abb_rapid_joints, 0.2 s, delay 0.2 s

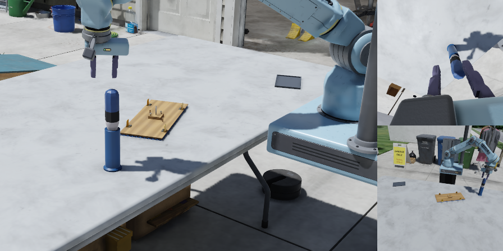R joints -54 54 -25 65 -5 73 55, 560 428 245, 12 -6 -99, -68 -73 -4, 40. Torso joints 570. Base. Camera -469 1439 680, 55 -75 -37, -80 -60 4
MoveAbsJ [-54.5,53.5,-25.1,64.7,-5.4,73.3,55.3], vmax, fine, tool0;
g_MoveTo 39.9;
Set_torso [569.6];
Set_base [0.0,0.0,0.0];

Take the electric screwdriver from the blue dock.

MoveAbsJ [-50.1,50.8,-16.1,64.1,-2.5,81.8,42.8], vmax, fine, tool0;
g_MoveTo 50.0;
